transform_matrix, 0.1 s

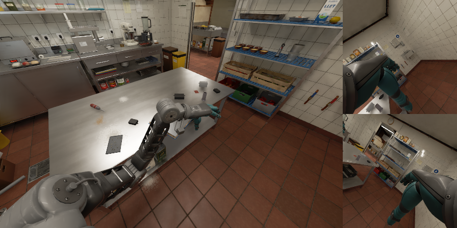R 557 -243 1107, 45 17 -88, 82 30 48, 96, tips 15 -12 123, 21 106 124, 4 106 126, -13 106 122. L 571 248 1105, 49 -13 -86, -80 32 -50, 96, tips 15 12 123, 21 -106 124, 4 -106 125, -13 -107 122. Base. Head 52 43. Camera 212 65 1496, 46 57 -68, 78 -62 0
right matrix: -0.345 0.825 0.448 0.557 0.938 0.301 0.169 -0.243 0.004 0.478 -0.878 1.107; gripper: 0.096; thumb: 0.015 -0.012 0.123; index: 0.021 0.106 0.124; middle: 0.004 0.106 0.126; ring: -0.013 0.106 0.122
left matrix: -0.341 -0.803 0.490 0.571 -0.939 0.321 -0.128 0.248 -0.054 -0.503 -0.862 1.105; gripper: 0.096; thumb: 0.015 0.012 0.123; index: 0.021 -0.106 0.124; middle: 0.004 -0.106 0.125; ring: -0.013 -0.107 0.122
base: 0.000 0.000 0.000
head: 0.900 0.747

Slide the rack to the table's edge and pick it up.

right matrix: -0.345 0.825 0.447 0.557 0.938 0.301 0.169 -0.243 0.004 0.478 -0.878 1.107; middle: 0.004 0.105 0.126; ring: -0.012 0.106 0.122
left matrix: -0.335 -0.780 0.529 0.577 -0.920 0.391 -0.007 0.267 -0.202 -0.489 -0.849 1.101
head: 0.899 0.747
